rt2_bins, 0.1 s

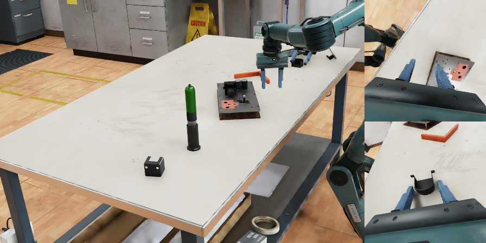R 475 -300 19, 6 84 -53, 100 -7 1, 59. L 368 328 132, 0 0 -100, 87 49 -1, 50. Base. Camera -257 1897 776, 50 -76 -42, -85 -52 -7

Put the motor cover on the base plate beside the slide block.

0 128 129 127 128 128 128 117 128 128 128 128 128 128 138 128 128 128
